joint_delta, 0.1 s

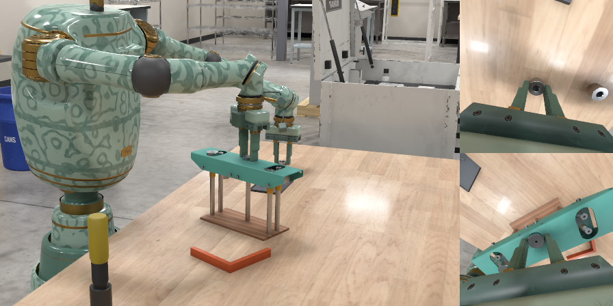R joints 95 15 -92 80 121 -105 46, 526 -42 186, 0 0 -100, 79 -61 0, 35. L joints 56 64 -66 75 101 -85 -57, 470 496 23, 0 0 -100, -100 1 0, 30. Torso joints 310. Base. Camera 1033 -1607 635, -32 91 -26, 94 34 1

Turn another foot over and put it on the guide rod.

R500500500501500500501511 L502501500503502496504470 B500500500
